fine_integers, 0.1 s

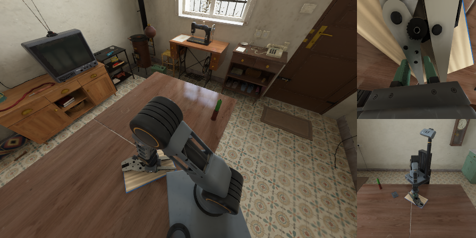R 248 268 44, -2 -3 -100, 98 -18 -1, 33. Base. Camera 15 156 779, 61 -8 -78, -13 -99 0
24829,26750,4385,23991,20098,-572,3329,0,0,0

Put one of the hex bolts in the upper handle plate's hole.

24826,26754,4384,23987,20093,-560,4229,-13,0,1
